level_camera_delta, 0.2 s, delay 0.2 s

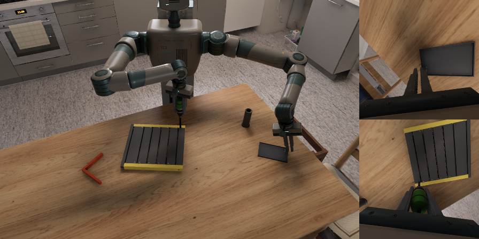R -15 947 1007, 0 100 1, -93 0 38, 37. L 550 1084 855, 33 94 -10, -90 34 28, 9. Base. Camera 1114, -1 71 71, 100 2 0

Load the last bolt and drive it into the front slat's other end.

R500504500500500500490 L500500500500500500501 B500500500
